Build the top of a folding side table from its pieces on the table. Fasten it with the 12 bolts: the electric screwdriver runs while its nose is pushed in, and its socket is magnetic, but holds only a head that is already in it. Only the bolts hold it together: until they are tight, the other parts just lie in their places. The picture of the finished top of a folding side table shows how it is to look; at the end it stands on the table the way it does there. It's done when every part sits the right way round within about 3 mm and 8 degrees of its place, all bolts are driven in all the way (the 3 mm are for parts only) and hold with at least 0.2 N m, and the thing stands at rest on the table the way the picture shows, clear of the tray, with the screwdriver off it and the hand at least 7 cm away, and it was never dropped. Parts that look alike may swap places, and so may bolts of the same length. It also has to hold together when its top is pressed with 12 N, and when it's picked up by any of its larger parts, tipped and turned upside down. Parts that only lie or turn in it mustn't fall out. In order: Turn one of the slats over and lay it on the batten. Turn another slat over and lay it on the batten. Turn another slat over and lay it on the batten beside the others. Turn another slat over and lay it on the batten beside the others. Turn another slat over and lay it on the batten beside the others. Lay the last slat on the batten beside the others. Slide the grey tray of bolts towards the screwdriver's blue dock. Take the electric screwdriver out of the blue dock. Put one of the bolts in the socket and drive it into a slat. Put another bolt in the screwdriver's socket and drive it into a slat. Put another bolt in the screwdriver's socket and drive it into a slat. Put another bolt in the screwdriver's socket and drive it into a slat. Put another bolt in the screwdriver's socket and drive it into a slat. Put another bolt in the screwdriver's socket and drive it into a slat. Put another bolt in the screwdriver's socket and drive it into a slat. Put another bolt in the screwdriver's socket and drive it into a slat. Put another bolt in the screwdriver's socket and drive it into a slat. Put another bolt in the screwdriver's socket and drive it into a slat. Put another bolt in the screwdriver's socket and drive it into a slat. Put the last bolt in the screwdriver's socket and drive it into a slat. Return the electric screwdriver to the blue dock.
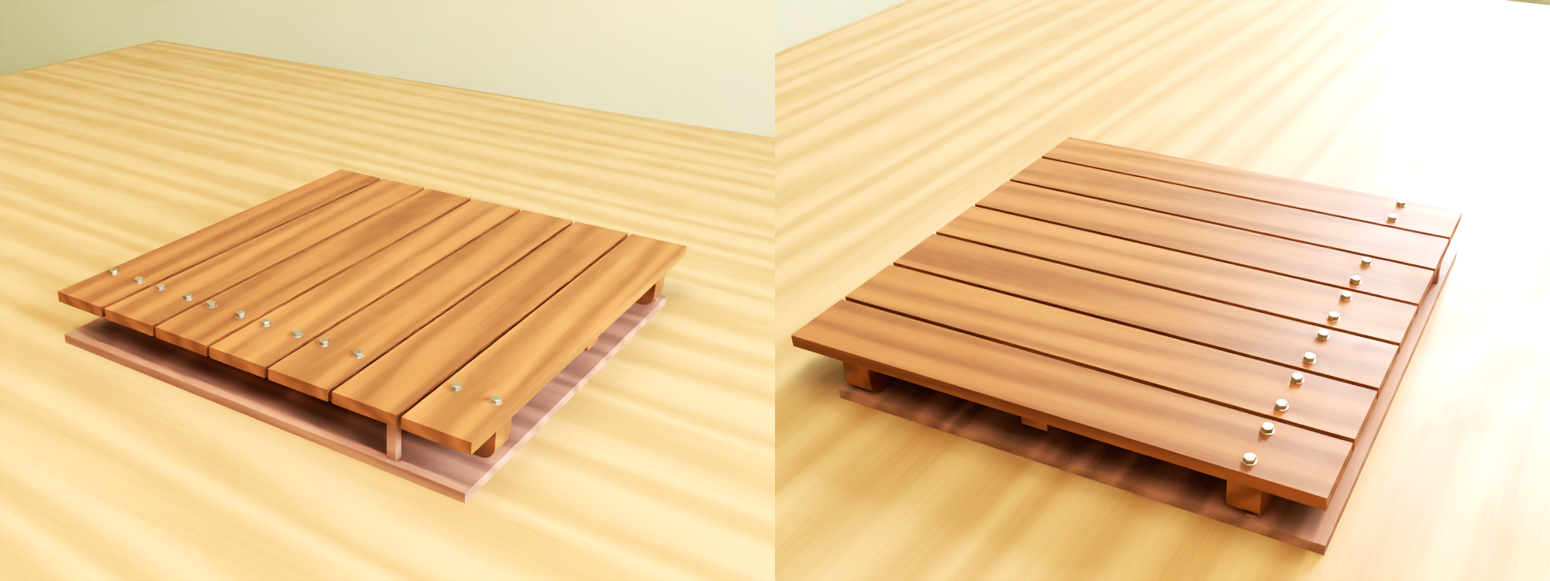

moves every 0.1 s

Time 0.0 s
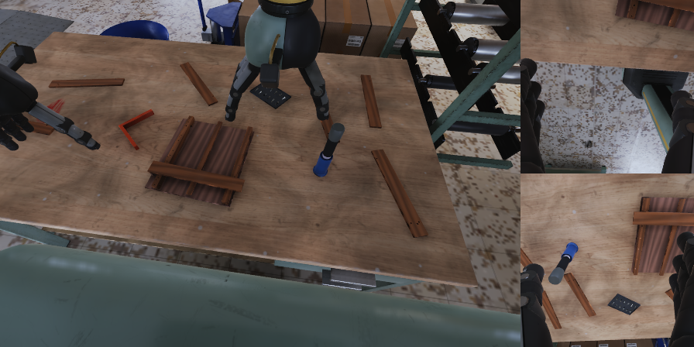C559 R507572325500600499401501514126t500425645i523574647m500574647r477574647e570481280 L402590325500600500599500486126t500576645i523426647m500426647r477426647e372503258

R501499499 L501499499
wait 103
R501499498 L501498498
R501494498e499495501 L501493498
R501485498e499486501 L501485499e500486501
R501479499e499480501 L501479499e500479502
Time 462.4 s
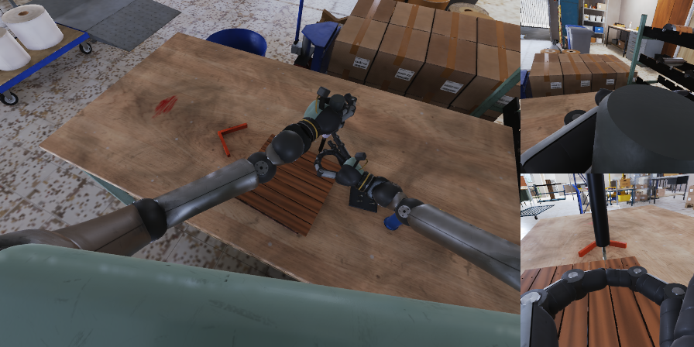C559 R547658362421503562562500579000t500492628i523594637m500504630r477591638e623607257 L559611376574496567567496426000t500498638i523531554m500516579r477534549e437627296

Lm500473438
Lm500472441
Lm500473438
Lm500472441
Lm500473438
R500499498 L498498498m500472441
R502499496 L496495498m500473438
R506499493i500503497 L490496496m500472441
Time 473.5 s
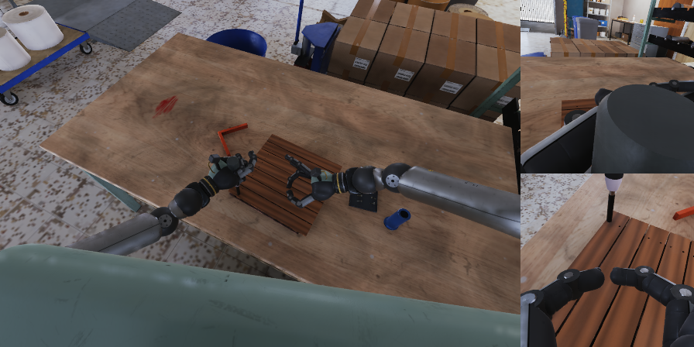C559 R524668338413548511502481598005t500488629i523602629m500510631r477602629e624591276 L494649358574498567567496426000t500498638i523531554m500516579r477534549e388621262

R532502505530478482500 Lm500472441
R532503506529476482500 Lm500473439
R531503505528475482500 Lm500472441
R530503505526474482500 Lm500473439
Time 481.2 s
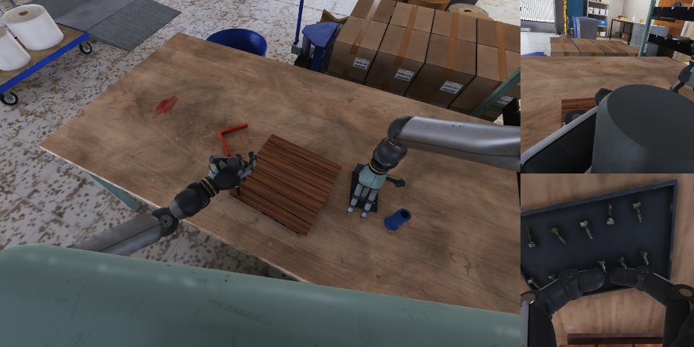C559 R592694348498600495461495408005t500488629i523602629m500510631r477603629e612572299 L494650358574498567567496426000t500498638i523531554m500516579r477534549e388621262

R499504500 Lm500473439
R500502500 Lm500472441
R500501499 Lm500473439
R500502499 Lt500484492m500472441
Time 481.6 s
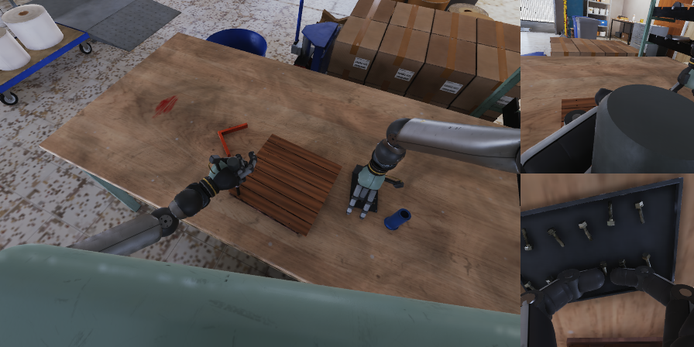C559 R591696348498600495461495408005t500488629i523602629m500510631r477603629e611573299 L494650358574498567567496426000t500498638i523531554m500516579r477534549e388621262

Lm500473439
R500499499 Lm500472441
Lm500473439
Lm500472441
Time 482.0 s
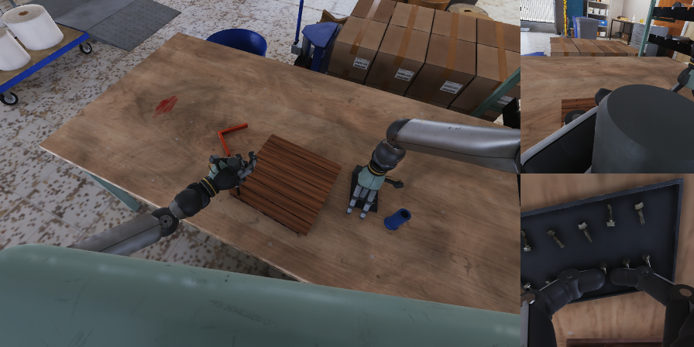C559 R591696349498600495461495408004t500488629i523602629m500510631r477603629e611574299 L494650358574498567567496426000t500497638i523531554m500516579r477534549e388621262

Lm500473439
Lm500472441
Rt500499500 Lm500473439
Lm500472441
Lm500473439
Lm500472441
R500501500 Lm500473439
R500502500 Lt500484491m500472441
R500502499 Lm500473439
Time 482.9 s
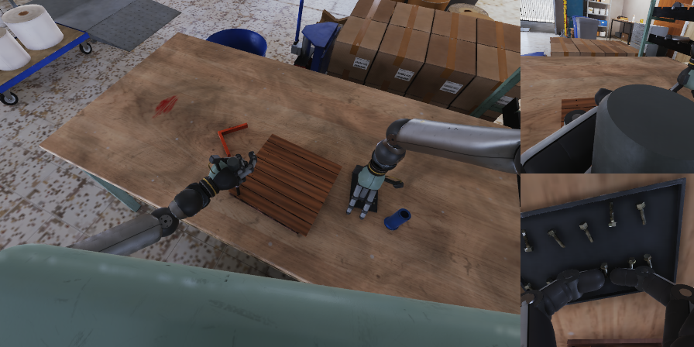C559 R592696349498600495461495408004t500488628i523602629m500510631r477603629e611574299 L494650358574498567567496426000t500497638i523531554m500516579r477534549e388621262

Rt500500501m500499500 Lm500472441
Rt500503501m500495500 Lm500473439
Rt500504501 Lm500472441
R499501498m500495500 Lm500473439
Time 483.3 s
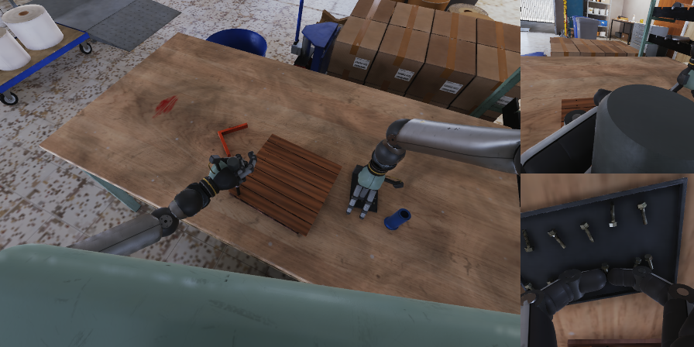C559 R592696349498600496461495408000t500490628i523602629m500507630r477603629e611574299 L494650358574498567567496426000t500497637i523531554m500516579r477534549e388621262

Rt500503501 Lt500485493m500472441
Rt500499500m500499499 Lm500473439
Rt500501499i500496503m500496497r500496503 Lm500472441
Rt500502498i500494505m500494496r500494505e501509496 Lt500485493m500473439
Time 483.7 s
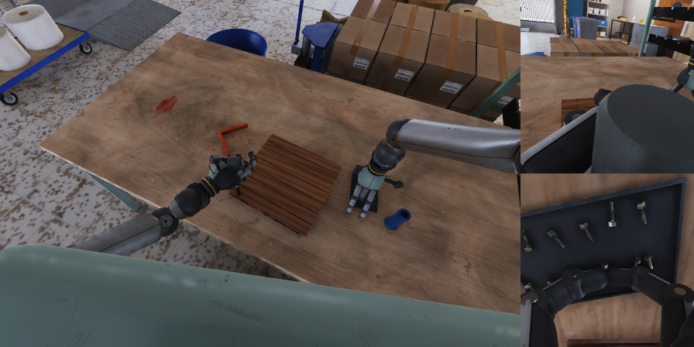C559 R592696349498600496461495408000t500491628i523602629m500506631r477602629e611574299 L494650358574498567567496426000t500497637i523531554m500516579r477534549e388621262

Ri500494505r500494505 Lm500472441
Ri500494505r500494505 Lm500473439
Ri500494505r500494505 Lm500472441
R500500499i500493505r500493505 Lm500473439
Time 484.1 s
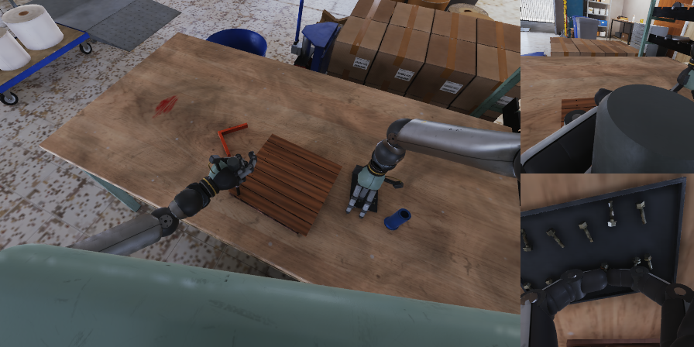C559 R591696349498600496461495408000t500491628i523594636m500506630r477595636e612576298 L494649358574498567567496426000t500497638i523531554m500516579r477534549e388621262

Ri500493504r500493504 Lm500472441
Ri500493504r500493504 Lm500473439
Ri500493504r500493504 Lm500472441
Ri500493504r500493504 Lm500473439
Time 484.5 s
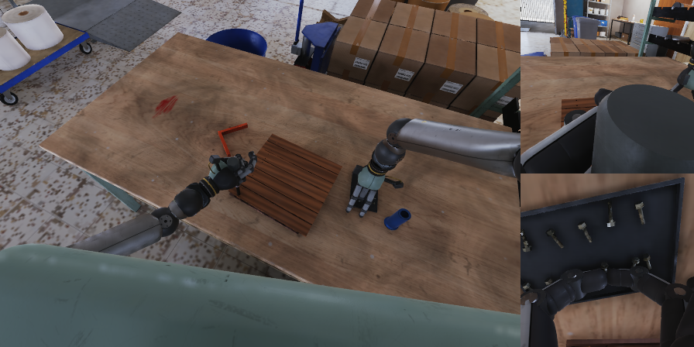C559 R591696349497600495461494408000t500491628i523589639m500506630r477589639e611576298 L494649358574498567567496426000t500497638i523531554m500516579r477534549e388621262

Ri500493504r500493504 Lm500472441
Ri500493504r500493504 Lm500473439
Ri500493504r500493504 Lm500472441
Ri500493504r500493504 Lm500473439
